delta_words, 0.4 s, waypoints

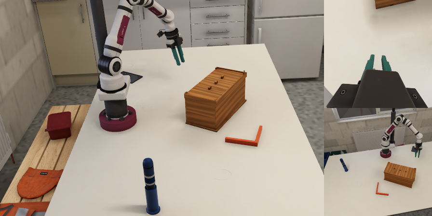R 32 825 1930, 22 98 3, -70 18 -69, 22. Camera 975, -4 49 87, 100 8 0

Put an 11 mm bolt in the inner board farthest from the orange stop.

R left 115 down 56 away 75 tipaway 3 cw 3 tipleft 3
